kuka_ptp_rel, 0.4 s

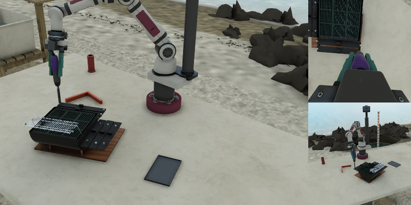R joints 37 30 78 -7 76 -90, 418 -249 240, 24 10 -97, 43 -90 1, 29. Camera 1178 902 839, -68 -55 -49, -64 77 1

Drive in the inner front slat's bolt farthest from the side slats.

GRIP(0.2)
